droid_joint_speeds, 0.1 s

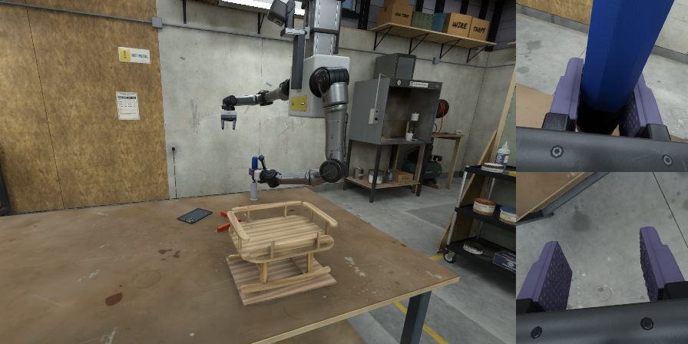R joints 31 82 -41 119 97 -66 135, 399 -375 400, 11 40 -91, 96 -26 0, 60. L joints -7 10 -49 90 -58 23 -122, 285 -122 169, 37 -93 0, -93 -37 0, 32. Torso joints 541. Base. Camera 595 1197 519, -24 -94 -25, -97 24 3

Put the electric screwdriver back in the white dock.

[0.00, 0.00, 0.00, 0.00, 0.00, 0.00, 0.00, 0.36, -0.03, -0.10, 0.11, -0.19, 0.05, 0.16, -0.16, 0.79, 0.000, 0.000, 0.000, 0.00]
